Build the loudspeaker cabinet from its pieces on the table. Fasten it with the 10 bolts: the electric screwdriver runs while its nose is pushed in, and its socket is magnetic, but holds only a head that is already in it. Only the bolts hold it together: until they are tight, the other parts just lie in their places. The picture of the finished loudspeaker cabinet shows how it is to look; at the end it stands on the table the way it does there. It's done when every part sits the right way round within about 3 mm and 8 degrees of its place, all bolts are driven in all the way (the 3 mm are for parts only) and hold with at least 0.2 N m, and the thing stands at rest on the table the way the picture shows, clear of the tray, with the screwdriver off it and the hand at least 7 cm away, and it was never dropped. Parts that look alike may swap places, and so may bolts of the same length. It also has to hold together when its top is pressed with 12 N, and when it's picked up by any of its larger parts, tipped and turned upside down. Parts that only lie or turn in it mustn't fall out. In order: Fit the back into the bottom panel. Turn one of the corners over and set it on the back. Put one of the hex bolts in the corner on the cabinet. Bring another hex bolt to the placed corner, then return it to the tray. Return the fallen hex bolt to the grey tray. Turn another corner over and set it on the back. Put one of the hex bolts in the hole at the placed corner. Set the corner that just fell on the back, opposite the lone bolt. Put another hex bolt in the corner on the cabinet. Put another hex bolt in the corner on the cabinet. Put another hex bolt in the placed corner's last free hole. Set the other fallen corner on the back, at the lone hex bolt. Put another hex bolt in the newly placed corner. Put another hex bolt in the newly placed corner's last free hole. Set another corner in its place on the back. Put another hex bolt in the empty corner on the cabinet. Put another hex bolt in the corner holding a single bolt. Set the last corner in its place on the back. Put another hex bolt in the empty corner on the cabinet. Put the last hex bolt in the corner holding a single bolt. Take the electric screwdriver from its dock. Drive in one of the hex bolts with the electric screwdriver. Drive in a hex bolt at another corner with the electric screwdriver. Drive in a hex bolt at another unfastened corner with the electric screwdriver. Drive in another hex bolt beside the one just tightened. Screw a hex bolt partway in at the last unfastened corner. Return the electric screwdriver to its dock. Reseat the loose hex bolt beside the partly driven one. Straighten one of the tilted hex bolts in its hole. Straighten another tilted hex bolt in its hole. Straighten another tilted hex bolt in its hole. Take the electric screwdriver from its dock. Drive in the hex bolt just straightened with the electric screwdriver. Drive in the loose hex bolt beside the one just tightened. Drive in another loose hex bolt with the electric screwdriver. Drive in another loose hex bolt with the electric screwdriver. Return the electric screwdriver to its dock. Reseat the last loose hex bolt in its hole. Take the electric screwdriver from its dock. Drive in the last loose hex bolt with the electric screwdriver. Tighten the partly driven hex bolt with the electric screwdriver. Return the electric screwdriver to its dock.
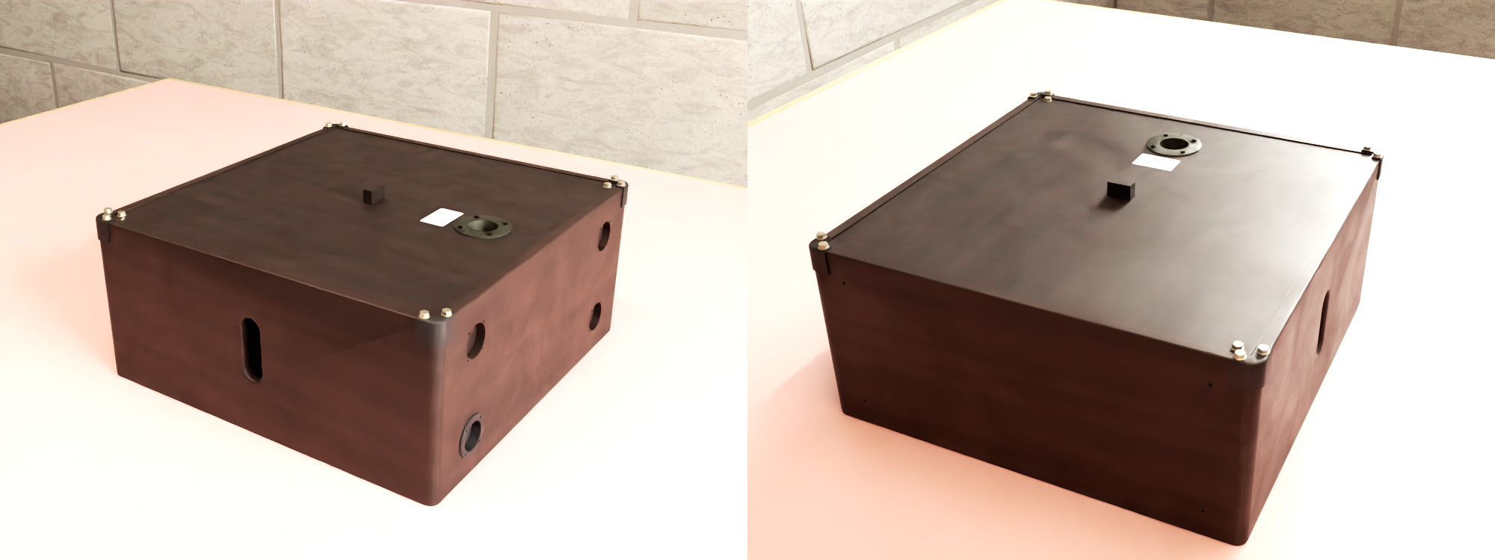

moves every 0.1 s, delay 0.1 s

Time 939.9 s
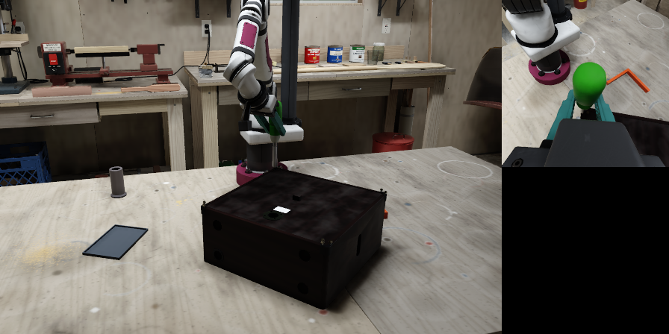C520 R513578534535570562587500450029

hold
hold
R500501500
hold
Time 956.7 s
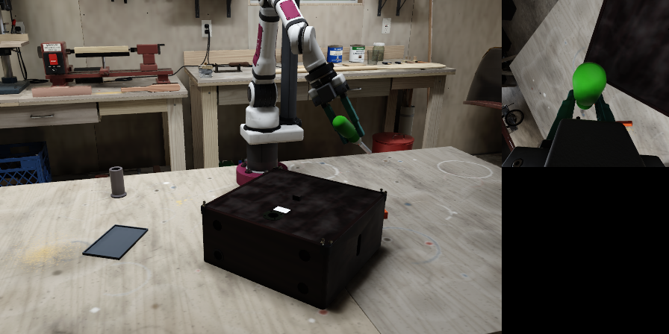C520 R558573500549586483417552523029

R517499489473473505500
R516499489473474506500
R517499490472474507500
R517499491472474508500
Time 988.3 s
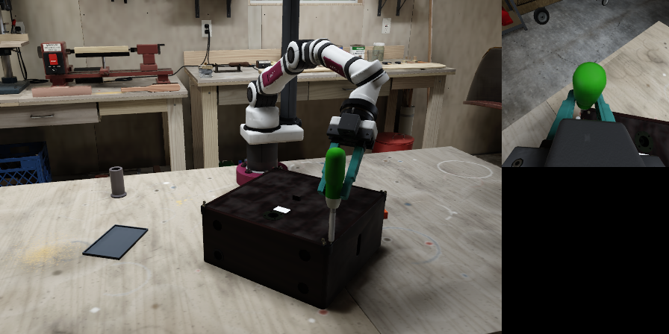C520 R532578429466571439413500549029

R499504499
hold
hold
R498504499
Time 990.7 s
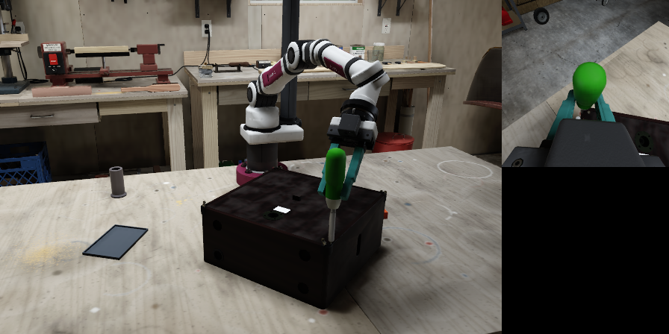C520 R533578429465571439413500549029

hold
hold
hold
hold
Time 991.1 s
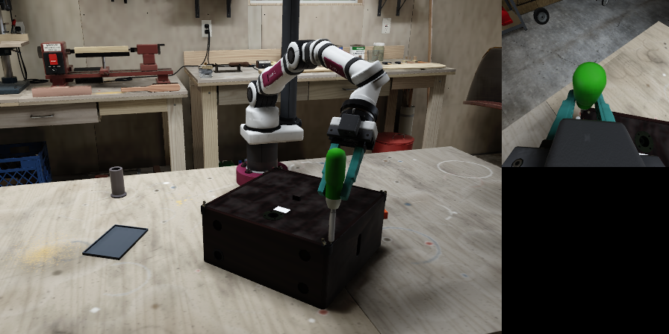C520 R533578429465571439413500549029

hold
hold
hold
R499505499
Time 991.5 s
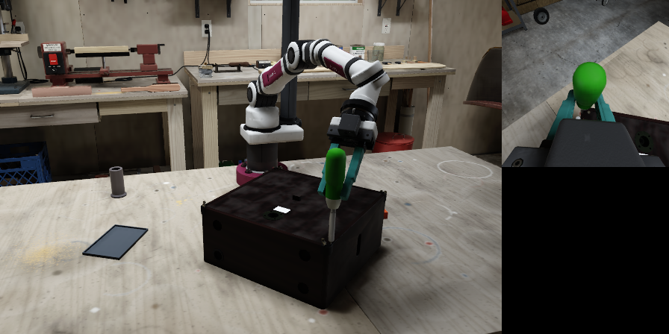C520 R533578429465571439413500549029

R499504499
R499503499
hold
R499503500
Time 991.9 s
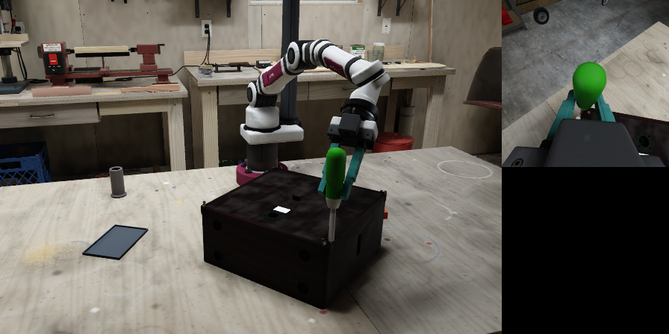C520 R533578429465571439413500549029

R499502500
R499502499
R499502499
hold
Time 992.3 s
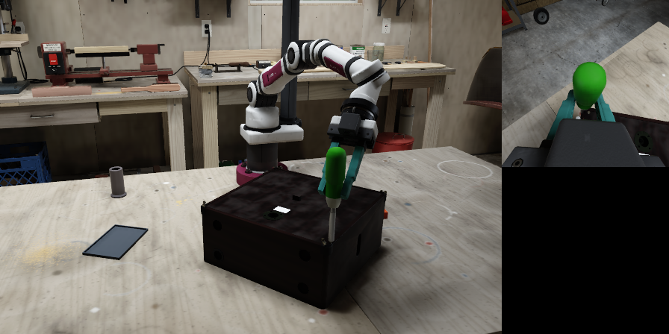C520 R533578429465571439413500549029

R499501499
R499500499
hold
R499500499
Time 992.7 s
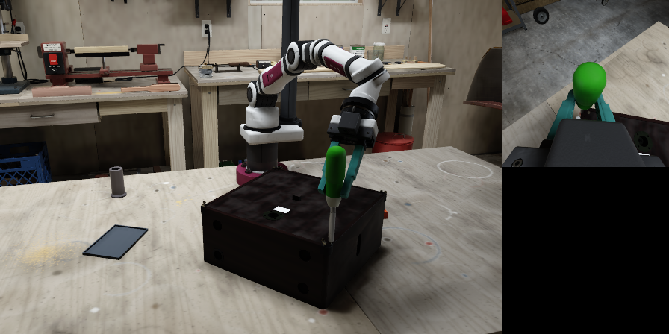C520 R532577429465571439413500549029

hold
hold
R499499500
R499497500
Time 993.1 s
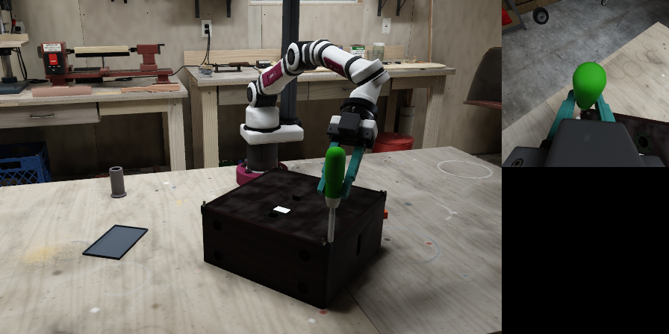C520 R532577429465571439413499549029

R499496500
R500496500
R500496500
R500498500
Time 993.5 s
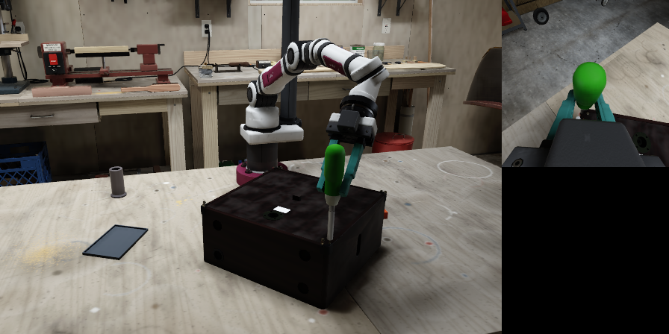C520 R532576429465571439413500549029

hold
hold
hold
R500499500
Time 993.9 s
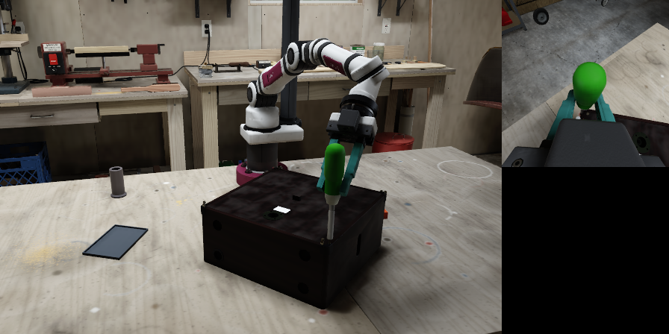C520 R532576429465571439413500549029

R499497499
R499496498
R499496499
R499496499
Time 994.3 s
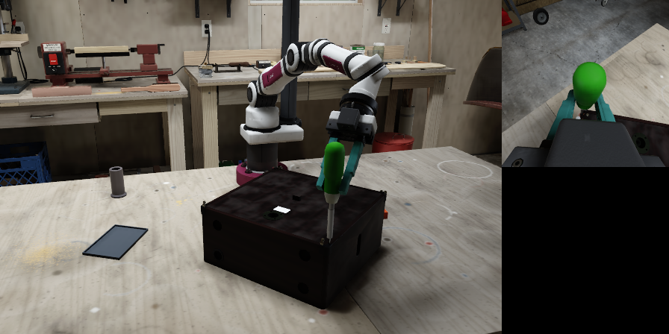C520 R532575428465571439413499549029

hold
hold
hold
hold
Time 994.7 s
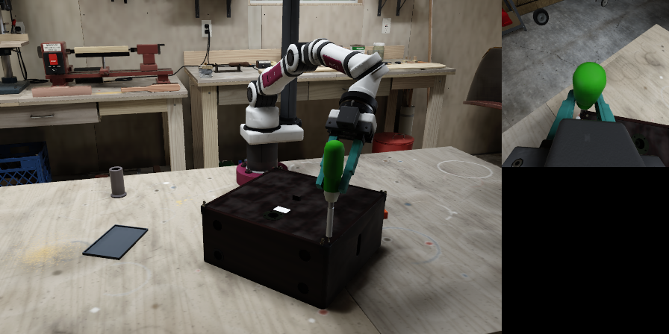C520 R531574428465571439413499549029

hold
hold
hold
hold
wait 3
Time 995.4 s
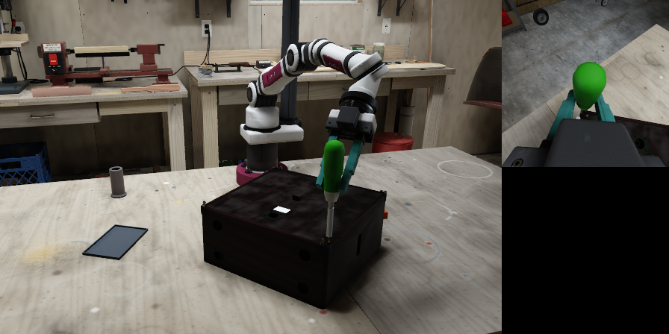C520 R531574428465571439413499549029

hold
hold
hold
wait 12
R501500501
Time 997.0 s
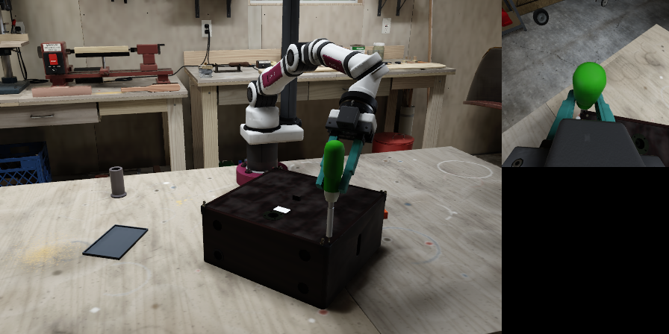C520 R531574428465571439413499549029

hold
R501500501
R501501501
R501501501
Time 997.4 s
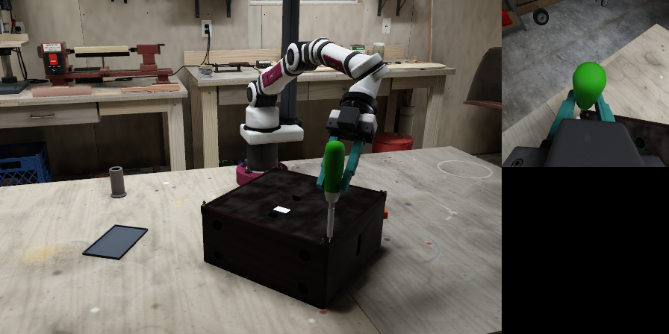C520 R532575428465571439413499549029

R501501500
R501501500
R500501500
hold
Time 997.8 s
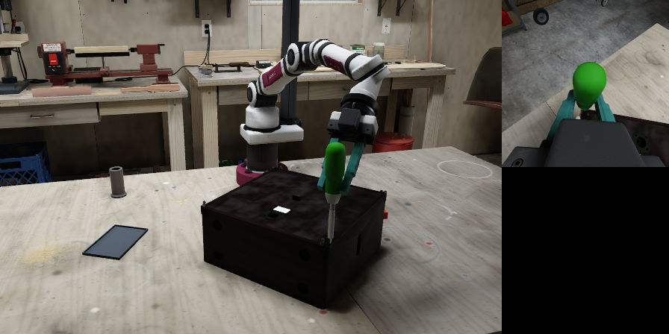C520 R532575428465571439413499549029

R500500500
R500501500
hold
R500501501
R501501501
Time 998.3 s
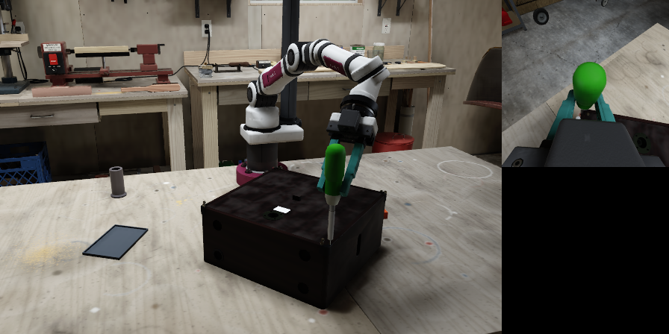C520 R532576428465571439413499549029

R501501500
R500502500
R500502500
hold
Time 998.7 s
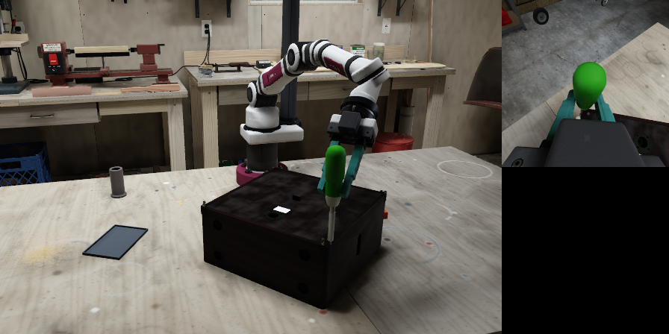C520 R532577429465571439413499549029

R501500501
R500500501
R500501500
hold
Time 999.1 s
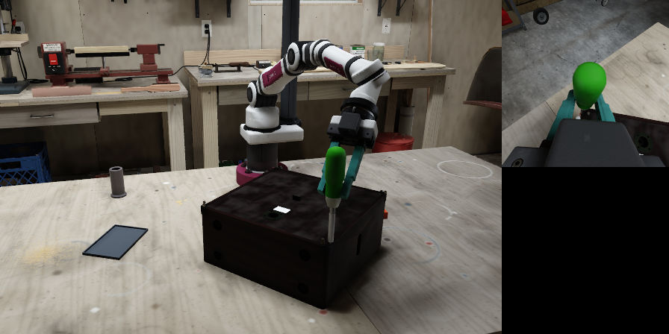C520 R532577429465571439413499549029

R500499500
hold
hold
hold
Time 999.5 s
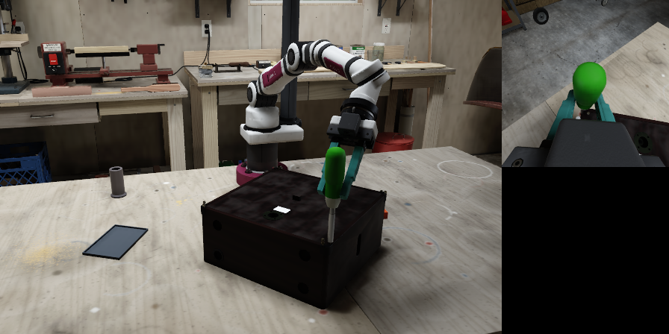C520 R532577429465571439413499549029

hold
hold
hold
hold
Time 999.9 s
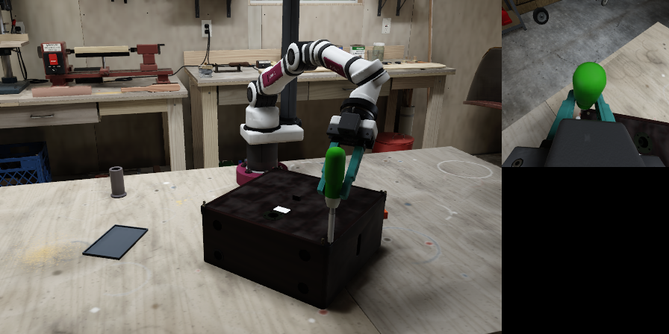C520 R532577429465571439413499549029

R500500500
R500501500
hold
hold
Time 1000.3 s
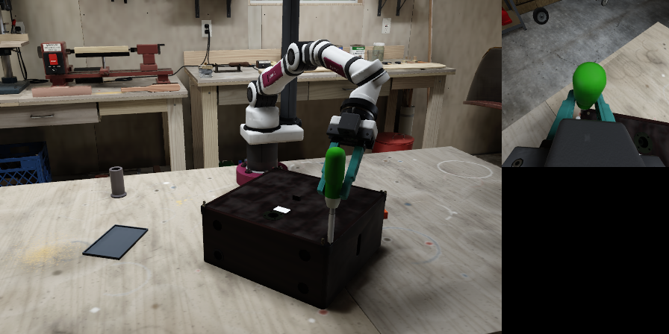C520 R532578429465571439413499549029

R500501500
R500502501
hold
hold
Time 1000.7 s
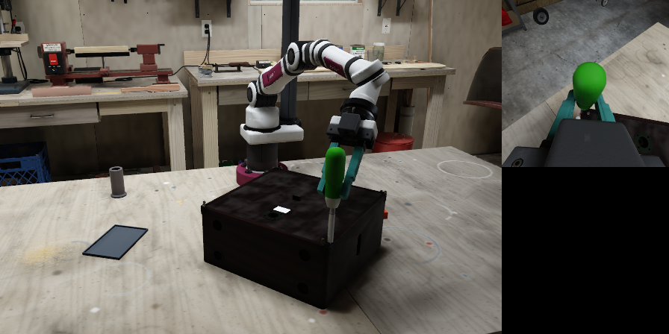C520 R532578429465571438413500549029

R500502500
R500503500
hold
hold
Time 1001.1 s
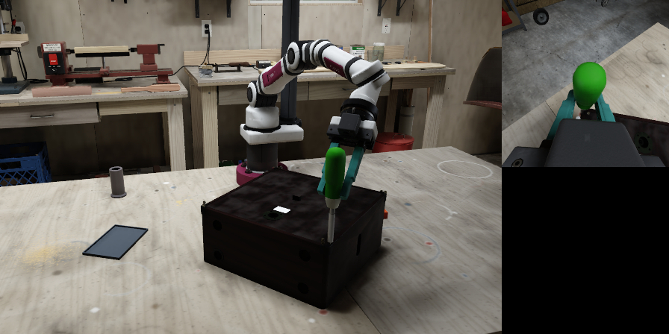C520 R532578429465571438413499549029

hold
hold
R500503500
hold
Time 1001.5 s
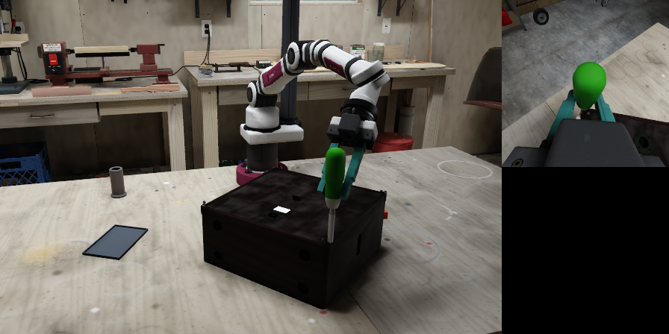C520 R532578429465571438413499549029

hold
hold
hold
R501503500
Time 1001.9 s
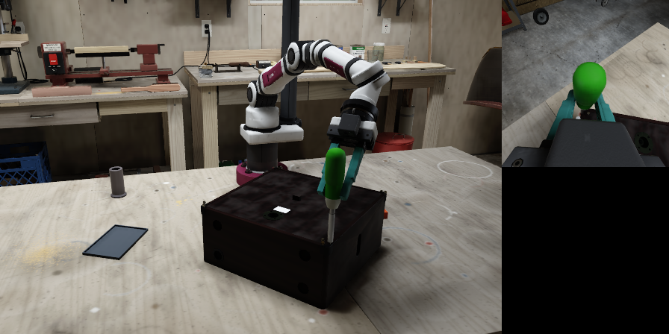C520 R532578429465571438413499549029

hold
R500503500
R500504500
hold
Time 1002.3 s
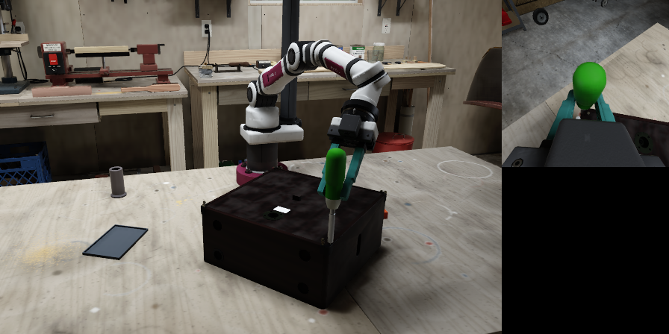C520 R532578429465570438413499549029

hold
hold
hold
hold
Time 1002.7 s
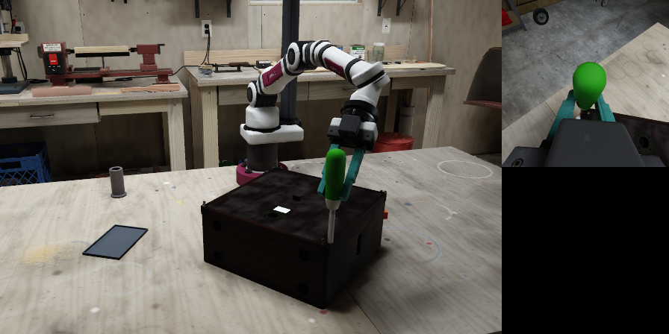C520 R532578429465570438413499549029

hold
hold
hold
R500503500
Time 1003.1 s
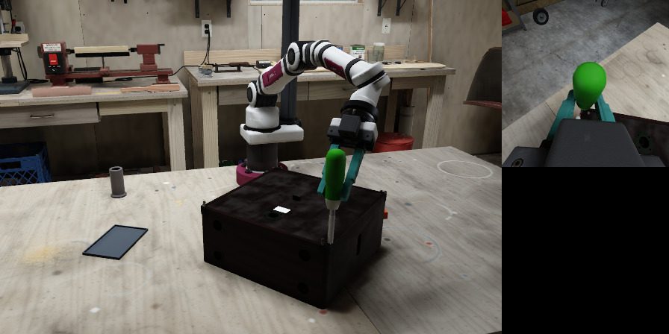C520 R532578429465570438413499549029

hold
R500503500
hold
R500503501
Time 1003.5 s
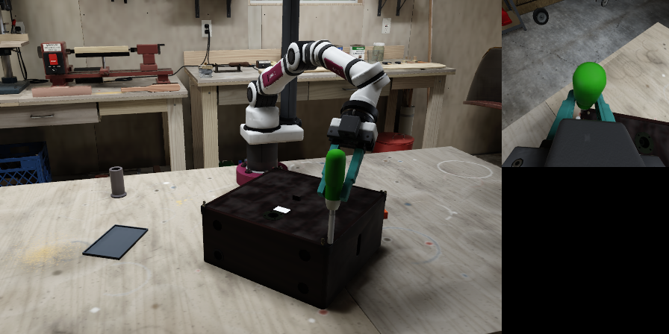C520 R532579429465570438413499549029

hold
hold
R501503500
hold
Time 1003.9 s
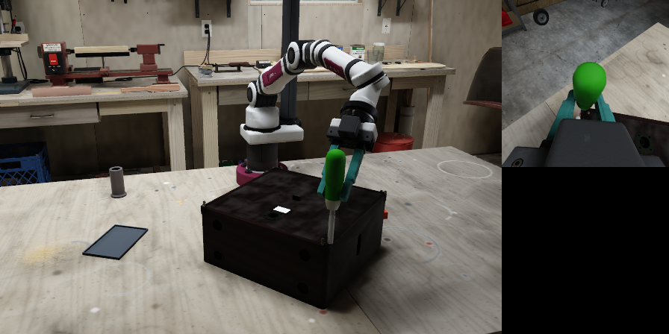C520 R532579429465570438413499549029

hold
R500504500
hold
R500504500
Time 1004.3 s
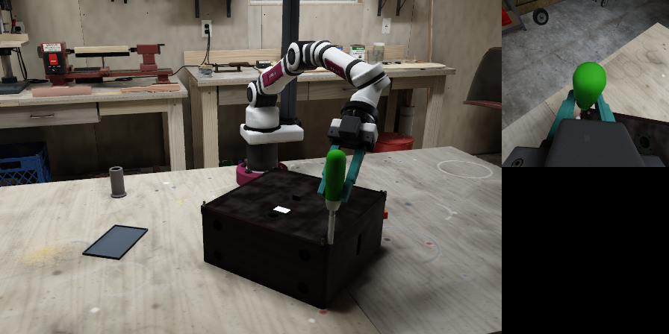C520 R532579429465570438413499549029

R500504500
hold
hold
hold
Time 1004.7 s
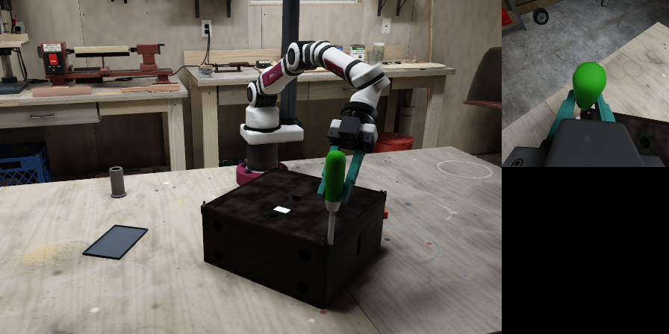C520 R532579429465570438413499549029

hold
hold
hold
hold
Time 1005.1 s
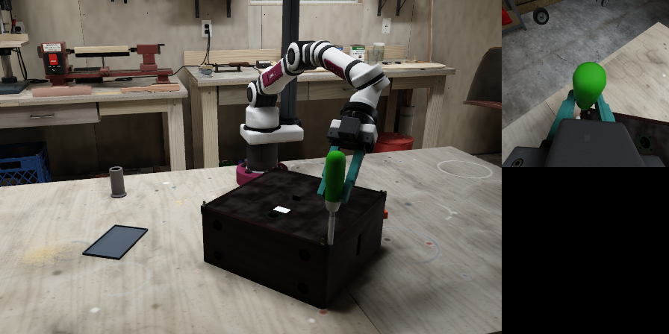C520 R532579429465570438412499548029

hold
hold
hold
hold
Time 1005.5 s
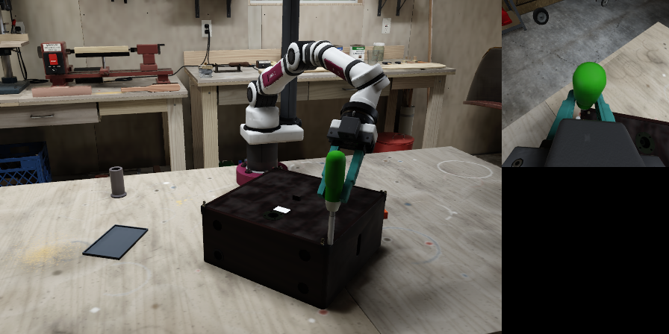C520 R532579429465570438413499549029

hold
hold
hold
hold
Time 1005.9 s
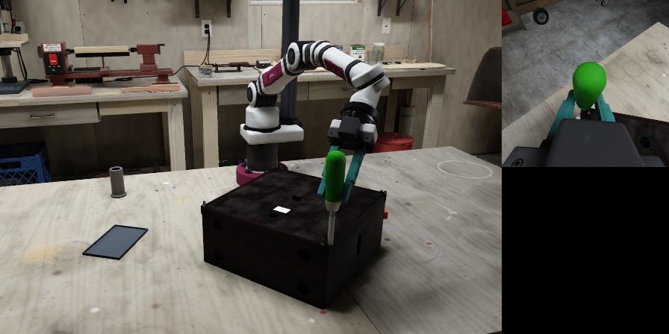C520 R532579429465570438413499549029

hold
hold
hold
hold
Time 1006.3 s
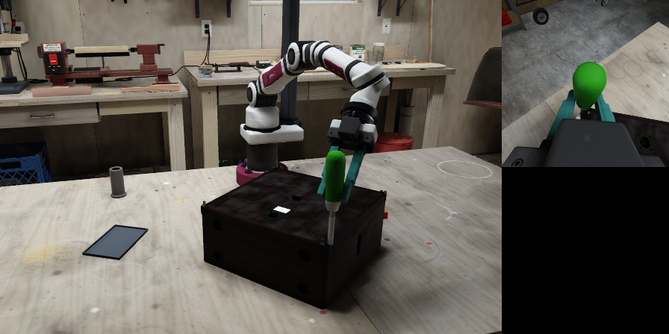C520 R532579429465570438413499549029

hold
hold
hold
hold
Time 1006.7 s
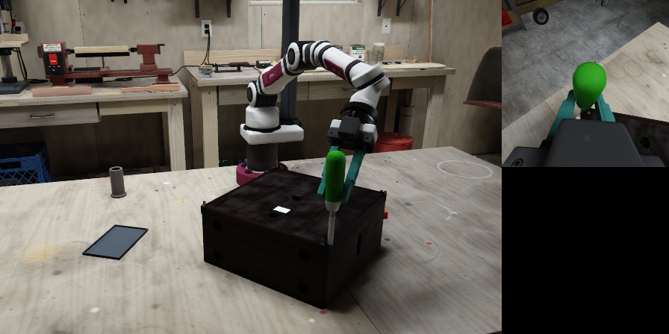C520 R532579429465570438413499549029

hold
hold
hold
hold
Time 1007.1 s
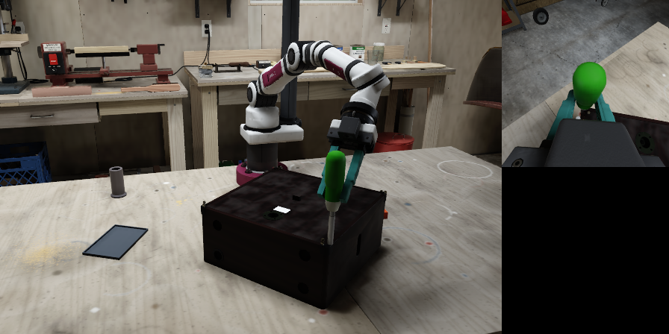C520 R532579429465570438413499549029

hold
hold
hold
hold
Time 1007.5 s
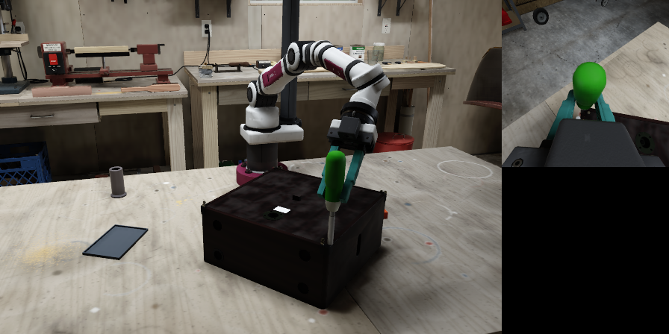C520 R532579429465570438413499549029

hold
hold
hold
hold
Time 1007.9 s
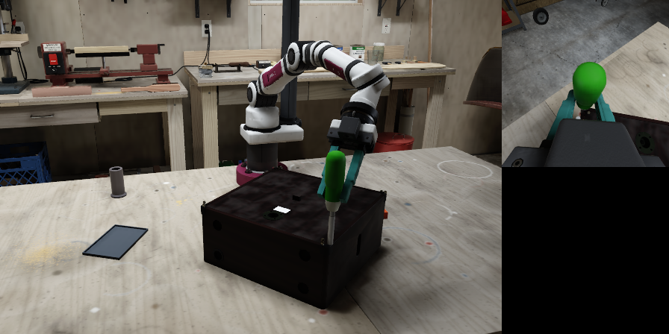C520 R532579429465570438413499549029

hold
hold
hold
hold
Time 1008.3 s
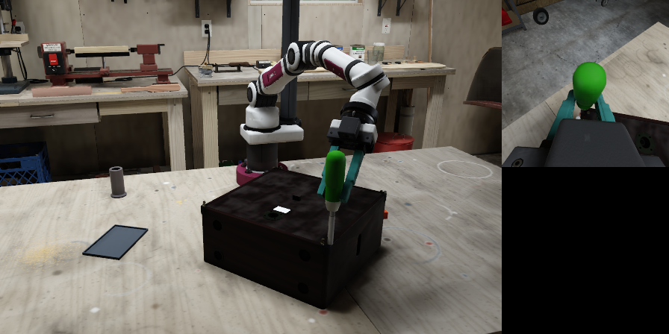C520 R532579429465570438413499549029

hold
hold
hold
hold
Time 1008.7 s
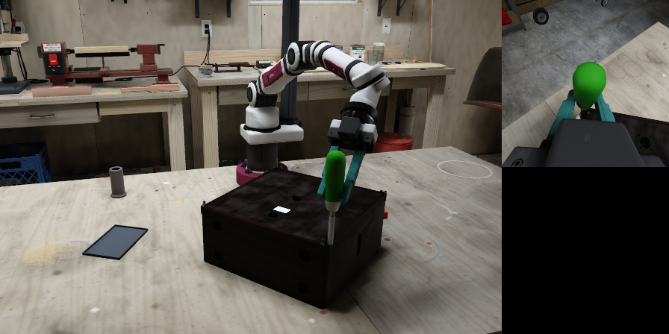C520 R532579429465570438413499549029

hold
hold
hold
hold
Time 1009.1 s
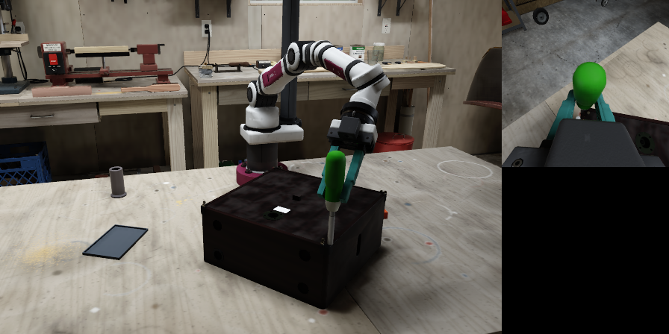C520 R532579429465570438413499549029

hold
hold
hold
hold
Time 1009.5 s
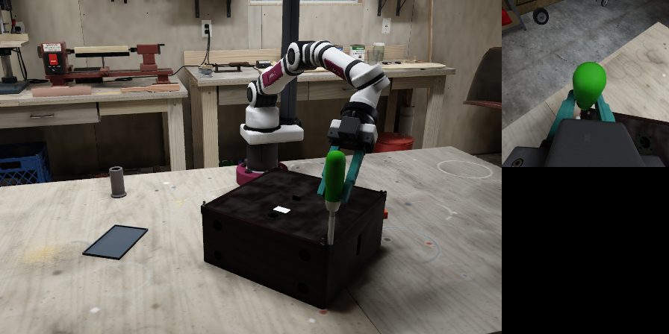C520 R532579429465570438413499549029

hold
hold
hold
hold
